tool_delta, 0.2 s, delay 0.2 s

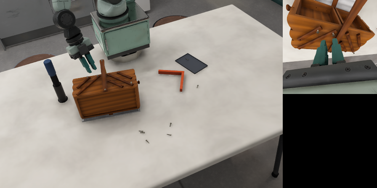R -268 708 882, 31 92 -23, 77 -9 64, 15. Camera 920, -5 70 71, 100 8 0

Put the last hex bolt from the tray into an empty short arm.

R439567524502529501513
